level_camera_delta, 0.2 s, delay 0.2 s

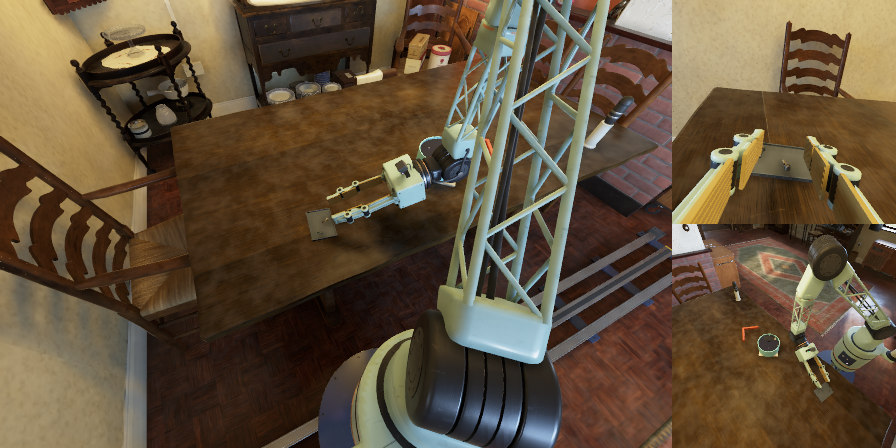R 7 598 526, -92 34 -20, -21 -1 98, 60. Base. Camera 670, 0 79 61, 100 0 0

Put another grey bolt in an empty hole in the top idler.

R511504525500472497500 B500500500
